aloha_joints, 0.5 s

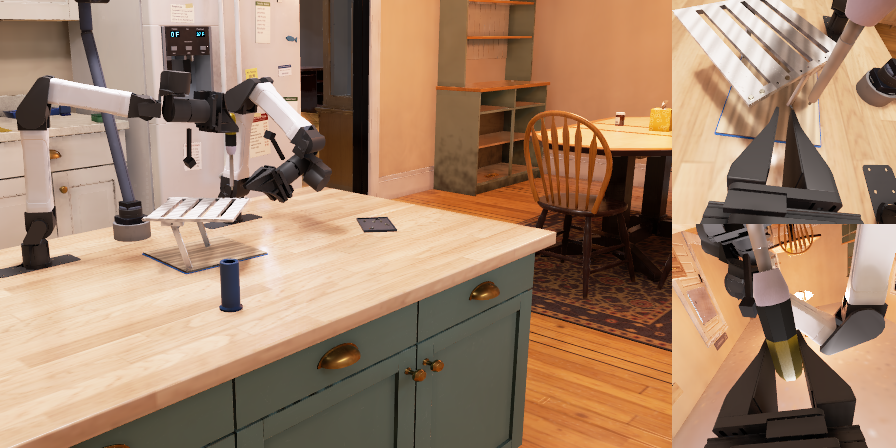R joints 57 2 100 -5 57 -3, 254 161 307, 0 100 -10, -100 1 1, 27. L joints -13 8 121 83 32 53, 286 185 160, -7 -89 -45, -100 9 -3, 12. Camera 1772 -1031 548, -67 70 -25, 72 69 0
[-0.232, 0.140, 2.109, 1.440, 0.550, 0.918, 0.17, 0.990, 0.030, 1.750, -0.092, 0.998, -0.054, 0.37]

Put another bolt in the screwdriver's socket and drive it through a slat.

[0.083, 0.157, 1.767, 1.292, 0.827, 1.449, 0.04, 1.063, -0.116, 1.880, -0.105, 1.469, -0.001, 0.23]
